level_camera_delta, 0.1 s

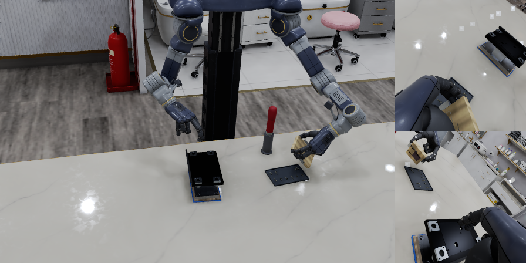R -9 985 1401, 17 98 -14, 79 -22 -57, 91, tips 15 -6 124, 23 100 126, 6 100 126, -10 40 66, -22 39 59. L 414 1029 1408, -62 59 52, 40 -33 85, 64, tips 14 -4 125, 23 -83 125, 6 -84 125, -10 -43 56, -22 -42 51. Base. Camera 1149, 1 57 82, 100 -2 0

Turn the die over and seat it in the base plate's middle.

R523497512487484491475t501519502i500490501m500490500r500500498l501500497 L462482483521491518485t502468496i500517498m500516497r500500500l500500500 B500500500
